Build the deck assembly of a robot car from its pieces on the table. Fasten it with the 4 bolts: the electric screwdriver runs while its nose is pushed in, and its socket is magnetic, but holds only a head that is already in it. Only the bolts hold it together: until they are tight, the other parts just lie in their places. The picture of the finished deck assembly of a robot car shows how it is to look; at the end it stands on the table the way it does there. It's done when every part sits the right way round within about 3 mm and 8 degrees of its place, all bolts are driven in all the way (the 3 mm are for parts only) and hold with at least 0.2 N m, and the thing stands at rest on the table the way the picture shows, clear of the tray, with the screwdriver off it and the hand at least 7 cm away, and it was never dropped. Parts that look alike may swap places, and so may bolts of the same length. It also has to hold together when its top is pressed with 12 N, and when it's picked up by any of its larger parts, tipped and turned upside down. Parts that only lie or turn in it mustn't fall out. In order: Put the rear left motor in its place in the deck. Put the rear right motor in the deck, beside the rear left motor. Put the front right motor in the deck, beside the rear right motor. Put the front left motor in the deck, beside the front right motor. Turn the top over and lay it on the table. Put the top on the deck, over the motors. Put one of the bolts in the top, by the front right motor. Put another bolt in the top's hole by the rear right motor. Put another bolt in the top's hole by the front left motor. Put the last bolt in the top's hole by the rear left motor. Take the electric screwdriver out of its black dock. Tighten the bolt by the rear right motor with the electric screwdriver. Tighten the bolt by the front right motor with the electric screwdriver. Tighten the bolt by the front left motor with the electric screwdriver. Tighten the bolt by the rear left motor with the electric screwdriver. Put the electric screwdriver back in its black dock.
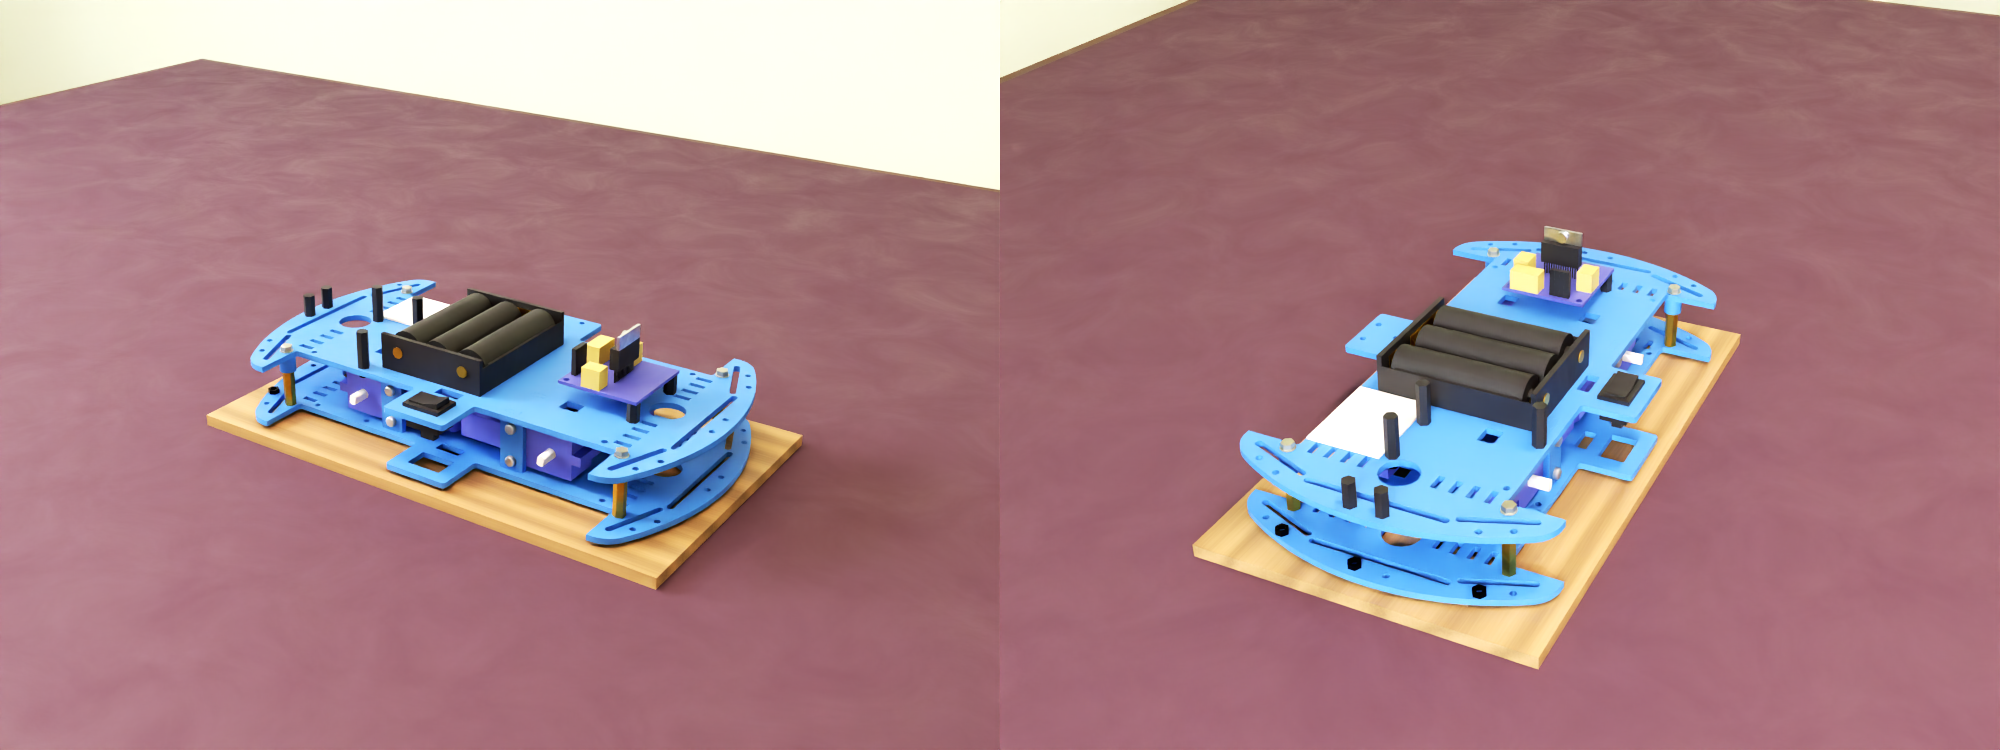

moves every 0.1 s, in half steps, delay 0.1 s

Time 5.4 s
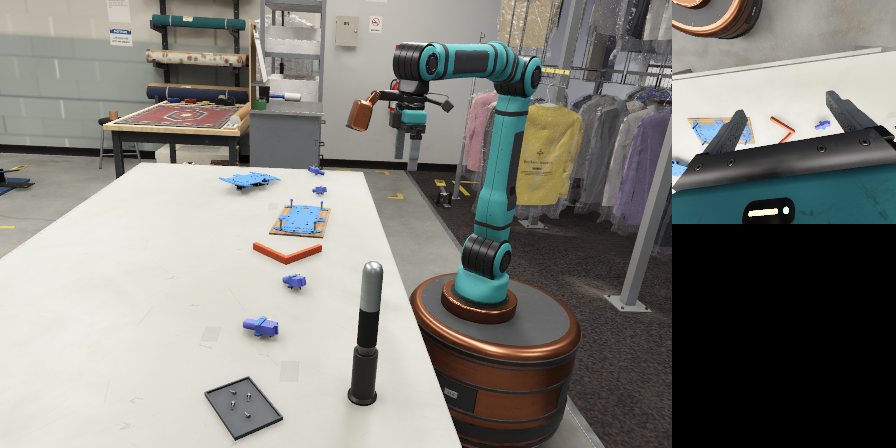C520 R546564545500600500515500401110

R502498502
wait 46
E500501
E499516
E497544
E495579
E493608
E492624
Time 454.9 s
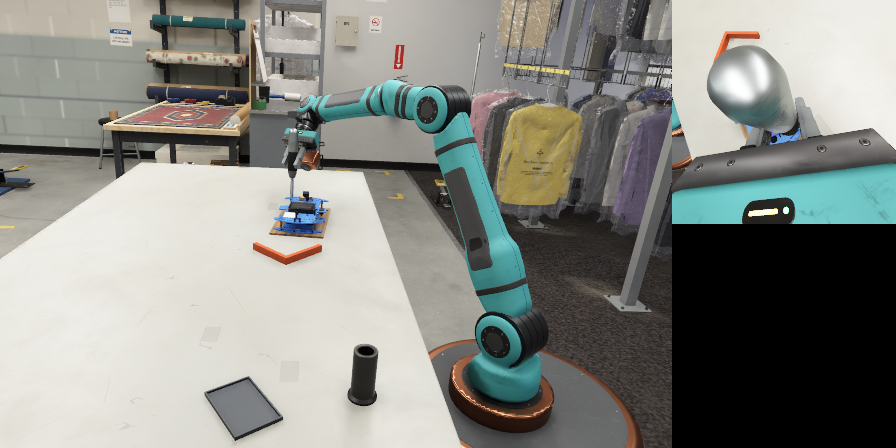C520 R468592642473568432407500536032

hold
hold
R501504497
R501506497
hold
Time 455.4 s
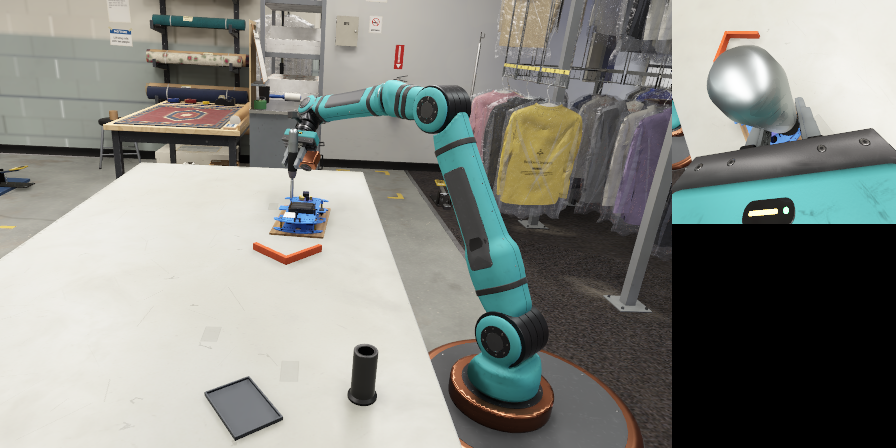C520 R468593642473568432407500536032

hold
R502506499
hold
hold
hold
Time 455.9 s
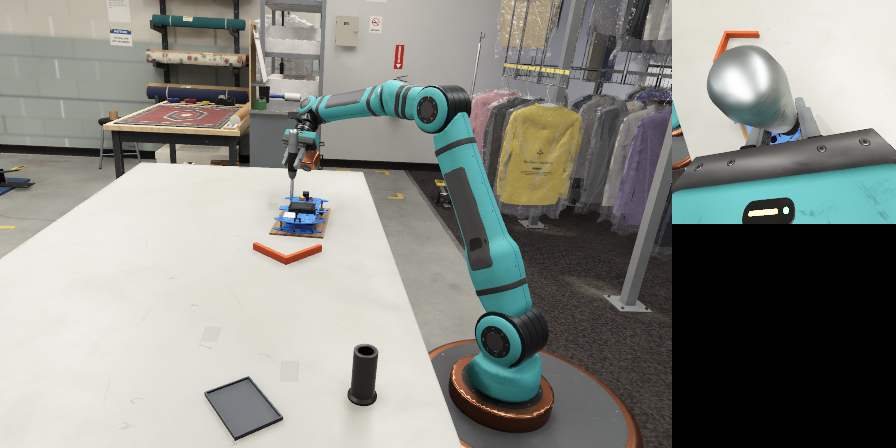C520 R468593642473568432407500536032

hold
hold
hold
hold
hold
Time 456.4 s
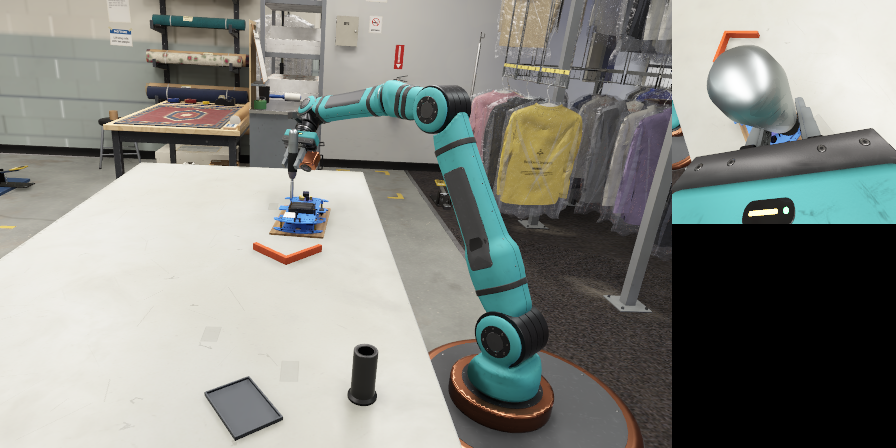C520 R468593642473568432407500536032

hold
hold
hold
hold
hold
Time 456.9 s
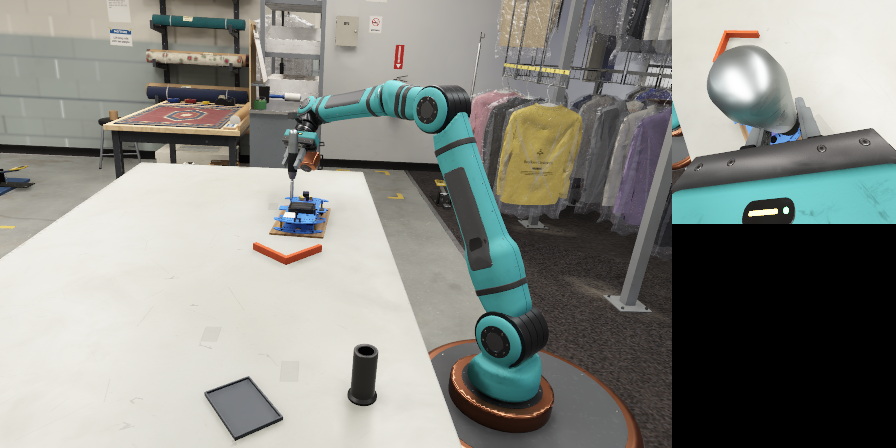C520 R468593642473568432407500536032

hold
hold
hold
hold
hold
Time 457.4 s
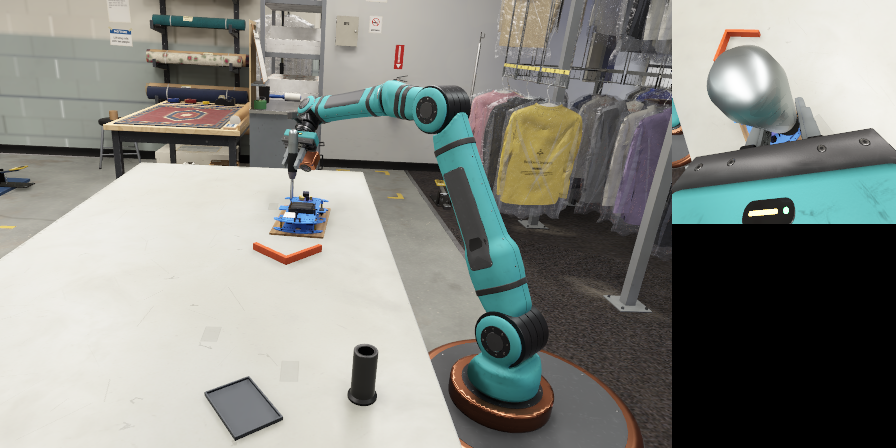C520 R468593642474568432406500535032

hold
hold
hold
hold
hold
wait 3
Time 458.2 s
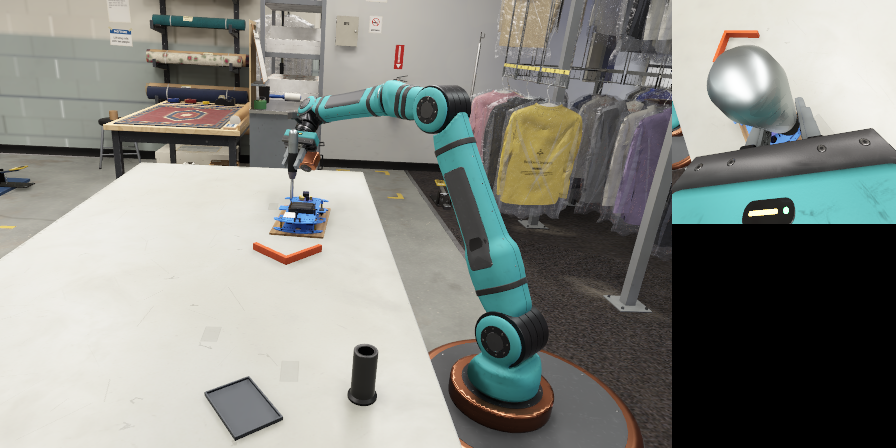C520 R468593642473568432407500536032

hold
hold
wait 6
R504498499502496499500
R504494499502492499500
R504492499
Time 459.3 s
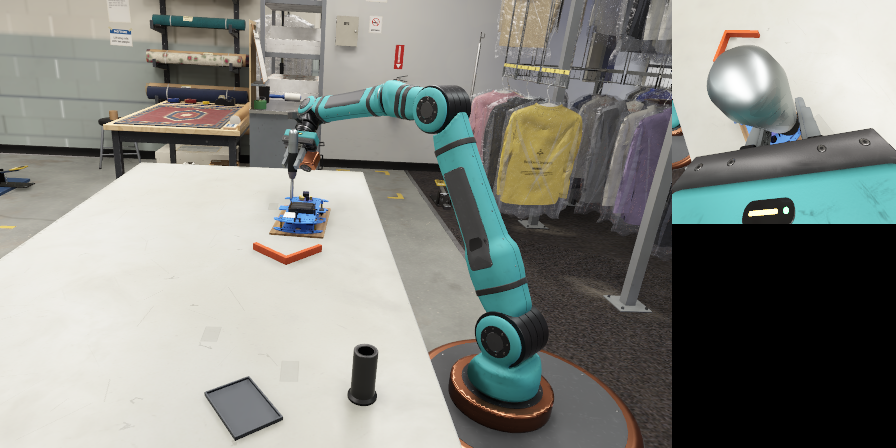C520 R468593642474568432407500536032

R504492499500494500500
R504492499
R504492499
R502490499
R502488499
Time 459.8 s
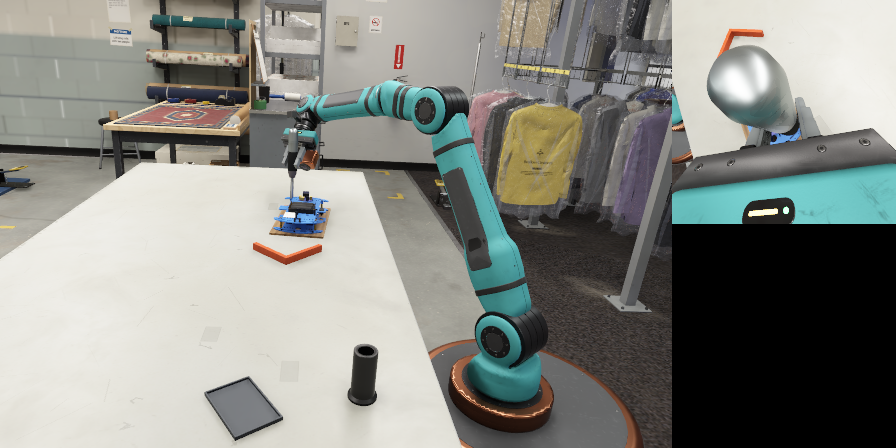C520 R468592642476568431405500532032

R504486499
R504486499
hold
R502492499
hold
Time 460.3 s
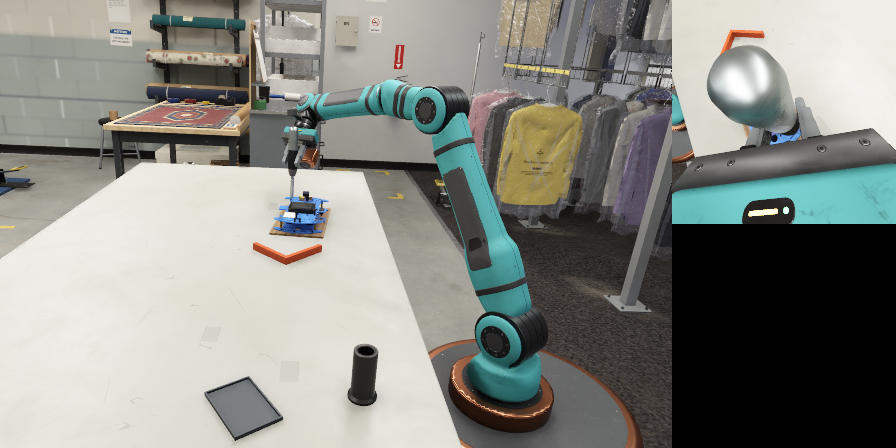C520 R469591642476568431405500532032

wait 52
R501492497
R502482493
R500472483
R501464460
R499462435500502500500
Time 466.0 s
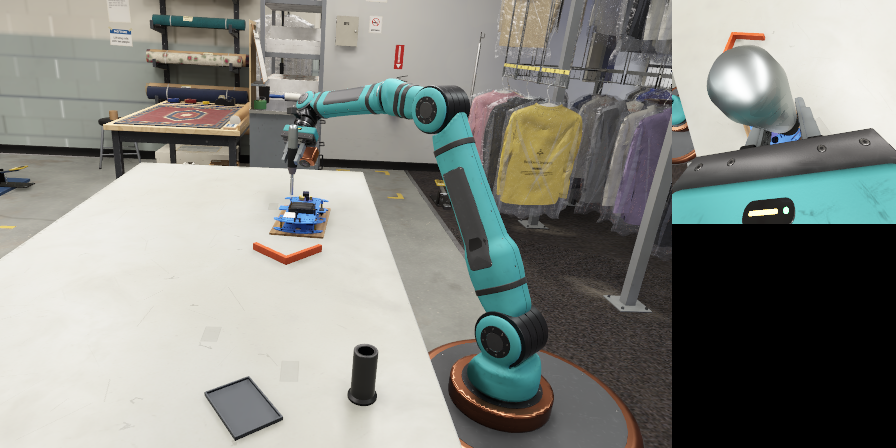C520 R468589641476568431405500532032

R497464406500504500500
R494470386
R495478372502504499500
R494484366
R495492363500504500500
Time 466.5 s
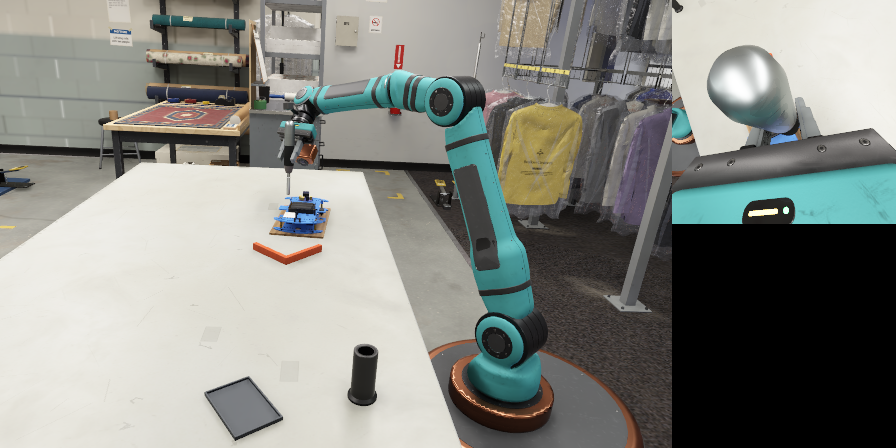C520 R467584621475568431406500534032

R496498367
R496506382500504500500
R496514401
R497518426
R498520451
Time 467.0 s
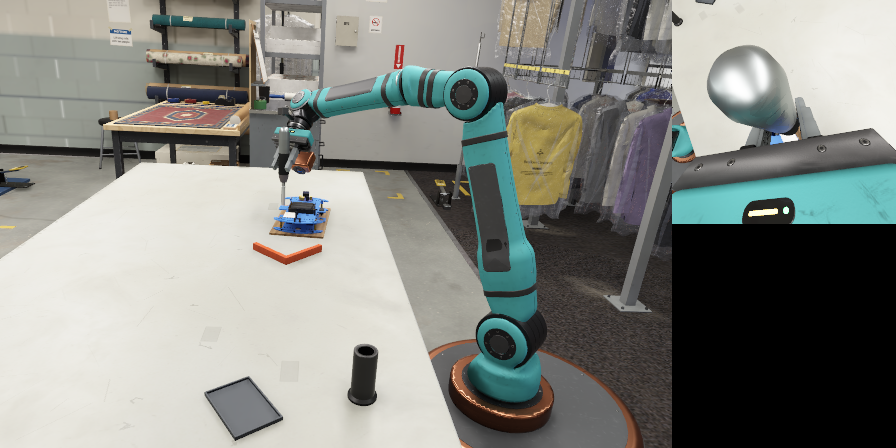C520 R465585597473568432407500537032

R500518472
R501514487
R503506492
hold
hold
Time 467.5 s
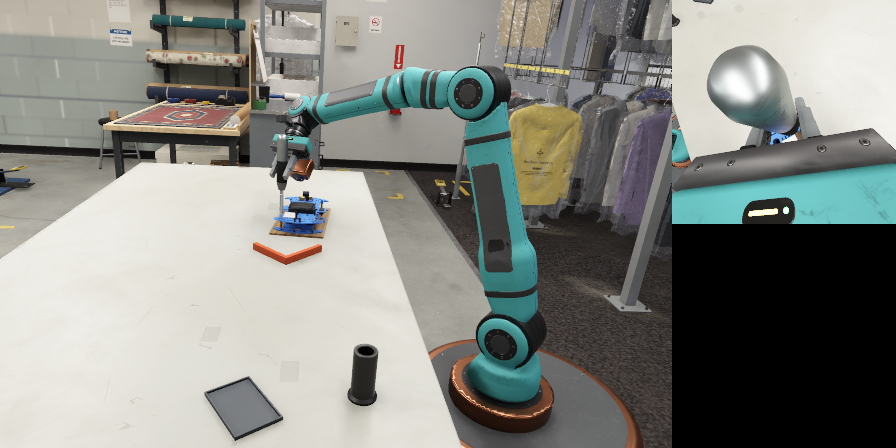C520 R465589592473568432407500537032

R502496499
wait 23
R502500499
R502504499
R502506499
R502506499
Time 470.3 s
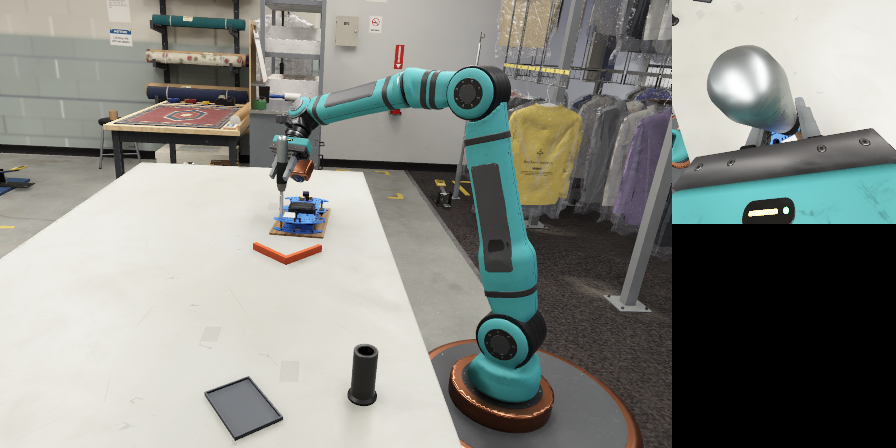C520 R465590592473568432407500537032

hold
R502502499
R504502499
R504502499
hold
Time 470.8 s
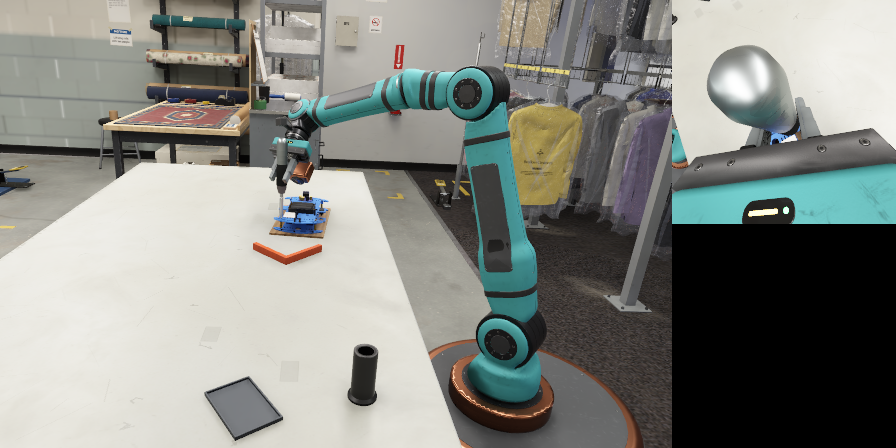C520 R465591592473568432407500537032

R502500499
R502500499
R501502497
hold
R502500499
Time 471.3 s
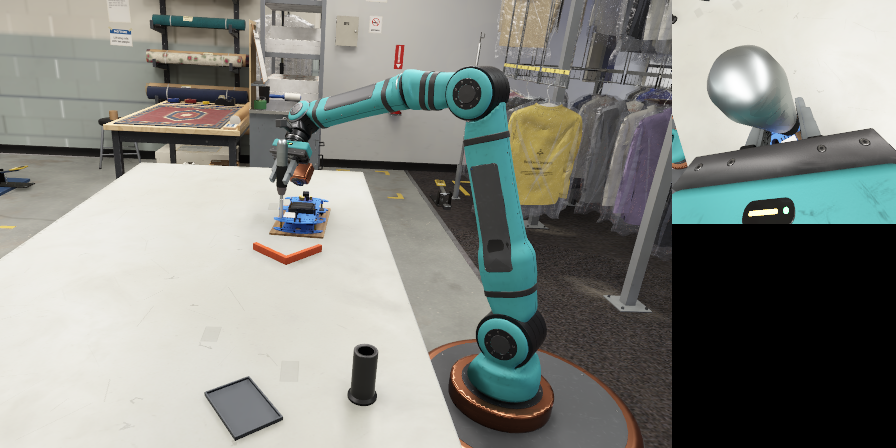C520 R465592592473568432407500537032

R504500499
R504502499
R502504499
R502504499
R502504499
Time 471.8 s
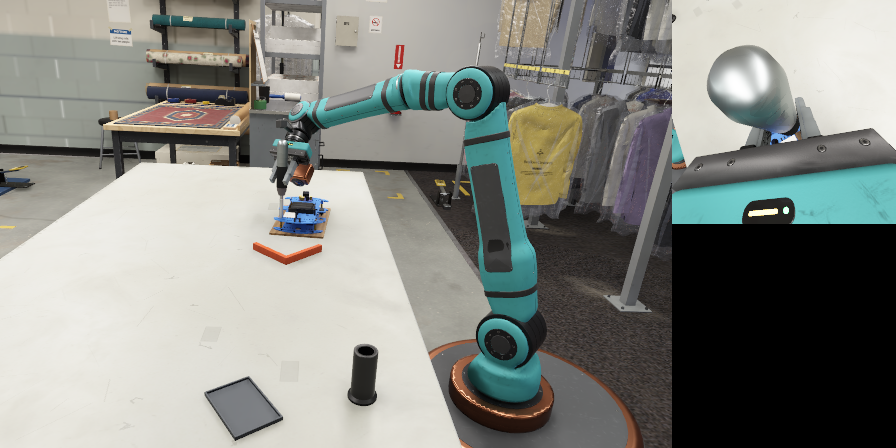C520 R465593592473568432407500537032

R502504499
hold
R502504499
R501504497
hold
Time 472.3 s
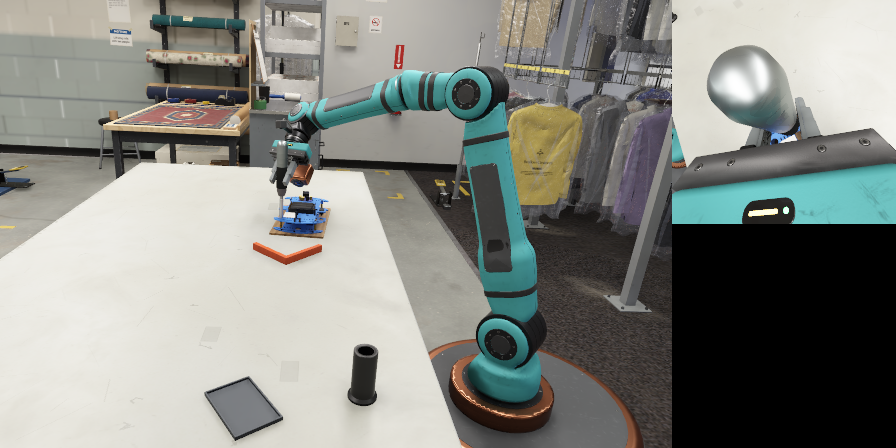C520 R465593592474568432407500536032

R501504497
hold
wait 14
R504500499500498500500
R504496499500494500500
R504492499500492500500
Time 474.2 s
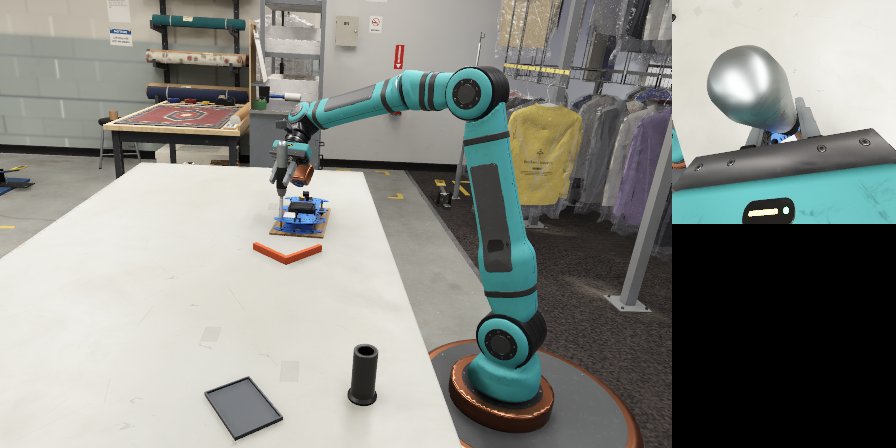C520 R465593592474568432407500536032

R504492499
R502492499
R502492499
hold
R504488499
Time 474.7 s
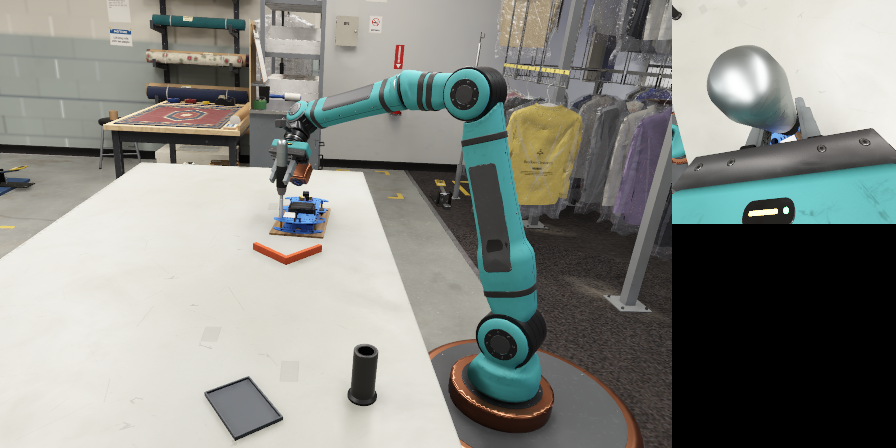C520 R465592592476568431406501533032

R504486499
R503484497
R501488497
R501492497500498500500
R502494499
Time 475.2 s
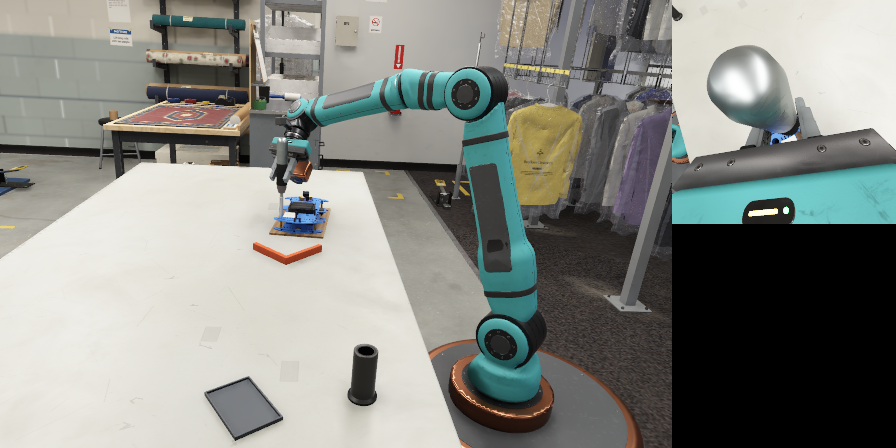C520 R465591591476568431406500533032

hold
hold
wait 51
R504490499
R508482497
R520472497500502500500
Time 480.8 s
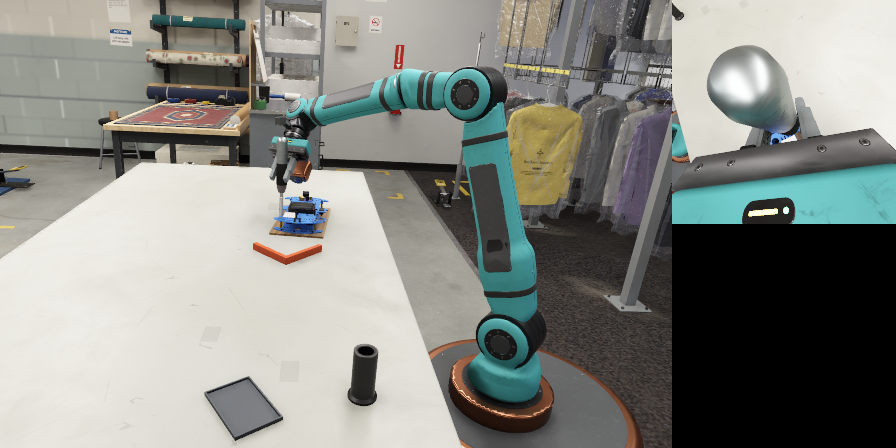C520 R465590591477568431405501532032

R541464496
R566464496501504502500
R592472495501504502500
R604484493500506500500
R599496491
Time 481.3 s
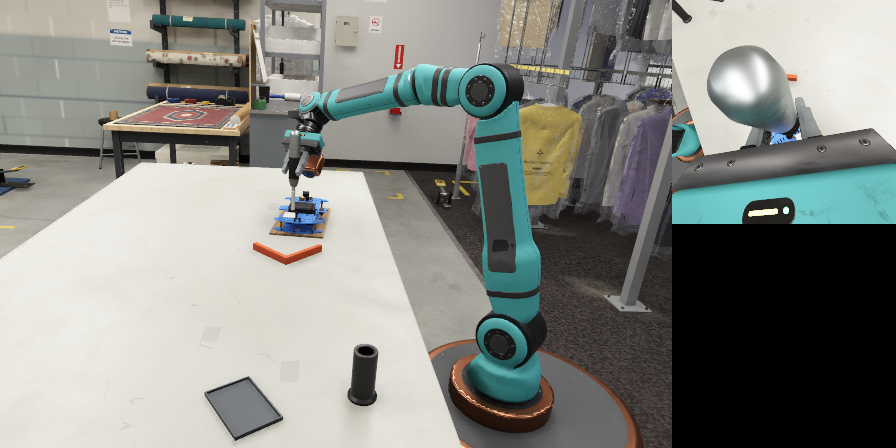C520 R476585591474568431406500535032

R583506492502504499500
R561514496
R540518497
R523516499500500500500
R512512497
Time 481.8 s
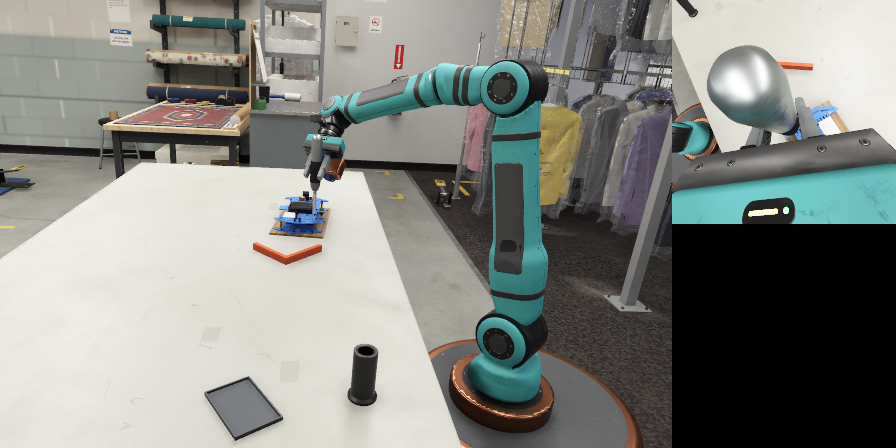C520 R490588590473568432407500537032

hold
hold
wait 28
R502498499
R504502499
R504504499
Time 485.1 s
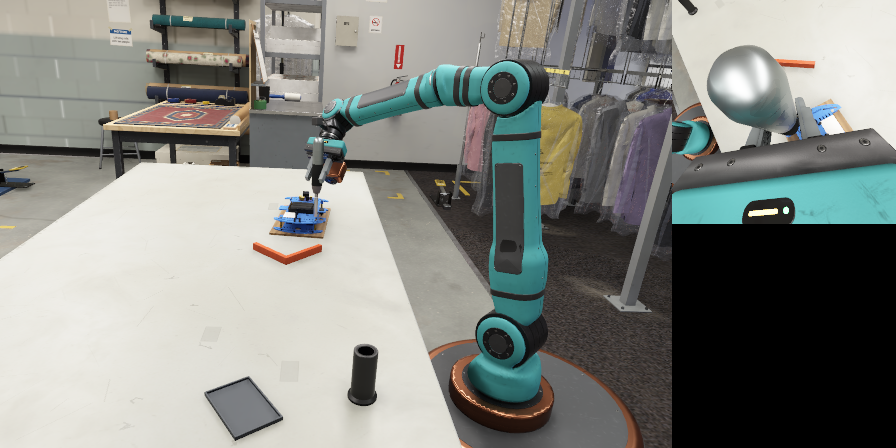C520 R490589590473568432407500537032

R504506499
hold
R503502501
R502502499
R502502499
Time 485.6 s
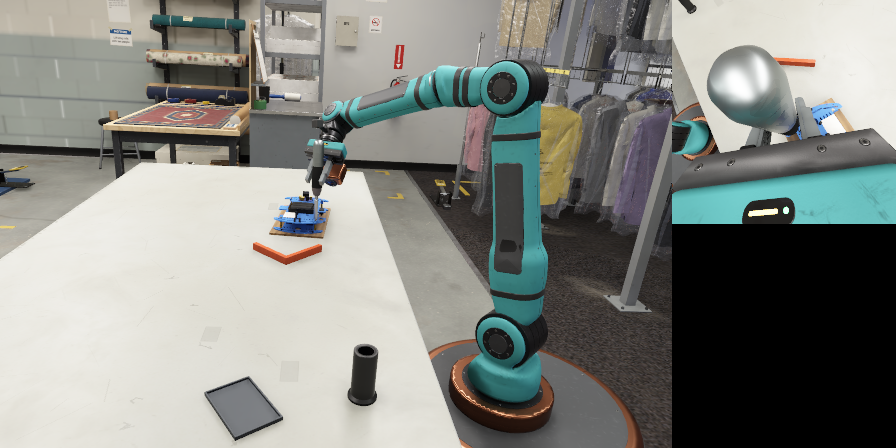C520 R490591590473568432407500537032

R502502499
R504500499
R504500499
R504500499
R502502499
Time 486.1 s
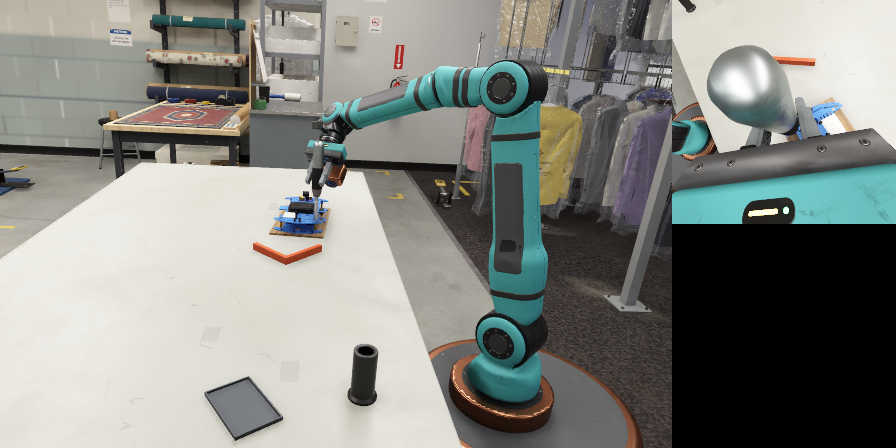C520 R491592590473568432407500537032

R502502499
R502504499
R502504499
R502504499
R502506499
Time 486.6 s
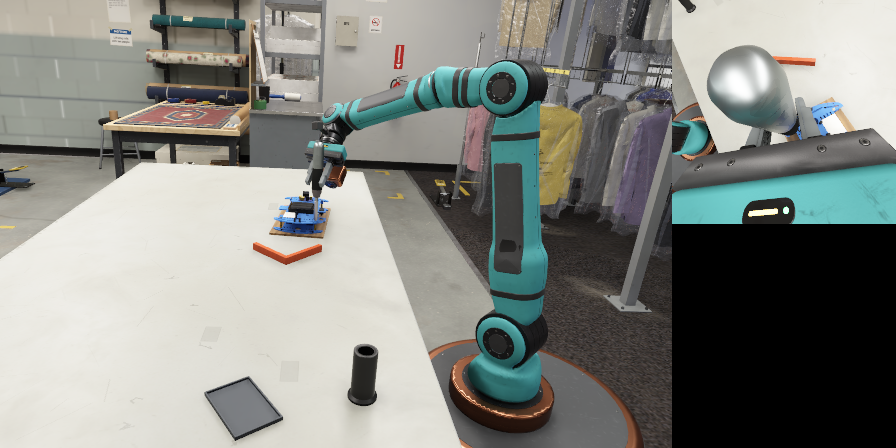C520 R491592590473568432407500537032

hold
R502504499
R504504499
hold
R502504499
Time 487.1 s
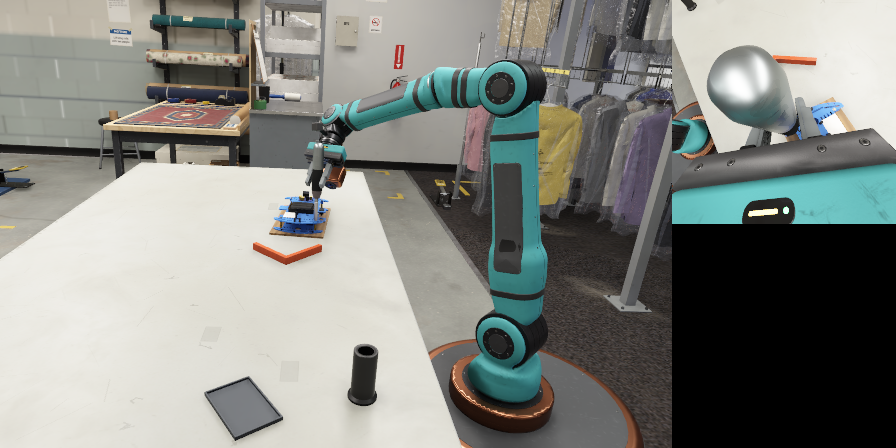C520 R491593590474568431407500536032

hold
hold
hold
hold
hold
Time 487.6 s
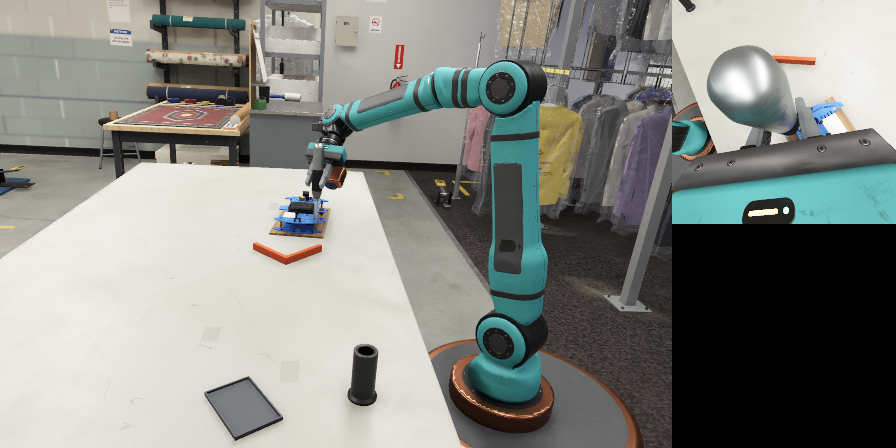C520 R491593590473568432407500537032

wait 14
R503500497502498499500
R503496497502494499500
R503492497502492499500
R504492499
R504492499500496500500
